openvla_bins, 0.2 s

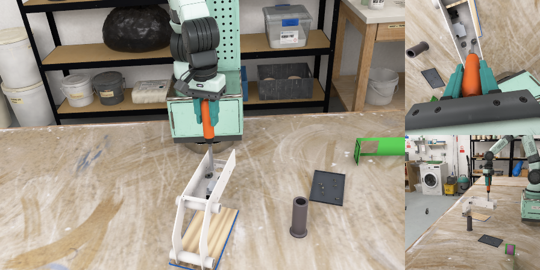R 13 -42 1008, 8 83 55, -90 -17 40, 29. Camera 1579, -8 -84 -54

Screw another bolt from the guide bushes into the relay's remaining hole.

127 117 122 127 128 127 0
